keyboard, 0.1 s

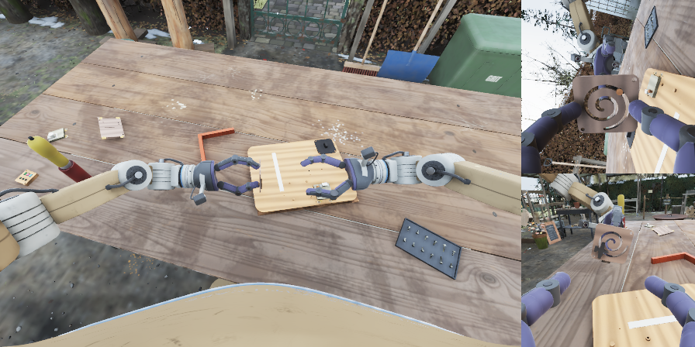R 122 469 293, -100 9 -3, -2 11 99, 72, tips 0 -45 146, 0 44 147. L -17 472 295, 100 0 0, 0 96 -27, 45, tips 0 28 145, 0 -33 146. Base. Head 0 57. Camera 610, 0 84 54, 100 0 0

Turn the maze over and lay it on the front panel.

R> a7 r1 w1 k2 e1 j2 z4 L> x15
